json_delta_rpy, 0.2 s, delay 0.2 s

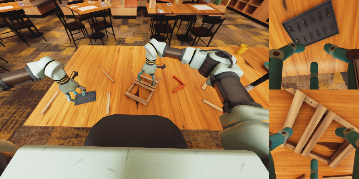R 550 -84 103, 0 0 -100, -88 48 0, 96, tips 0 -56 147, 48 28 146, -48 28 146. L 404 380 91, 0 0 -100, 39 -92 0, 46, tips 0 31 147, 27 -15 147, -27 -15 147. Base. Camera 99 3 595, 59 1 -81, 2 -100 0

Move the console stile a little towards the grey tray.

{"right": {"position": {"x": -1.0, "y": 4.3, "z": -17.8}, "rotation": {"roll": 0.4, "pitch": -0.3, "yaw": 0.5}, "grip": 0.68}}
